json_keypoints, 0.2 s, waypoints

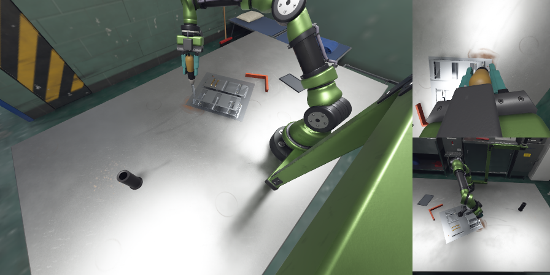R 485 143 180, -25 30 -92, 78 63 0, 37. Camera 31 455 531, 39 -35 -85, -66 -75 0
{"arm": {"points": [515.2, 106.6, 290.2, 462.9, 124.9, 179.9, 507.6, 161.0, 179.7]}}

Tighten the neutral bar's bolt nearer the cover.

{"arm": {"points": [516.2, 85.8, 311.8, 471.6, 102.6, 199.1, 508.6, 132.4, 198.9]}}
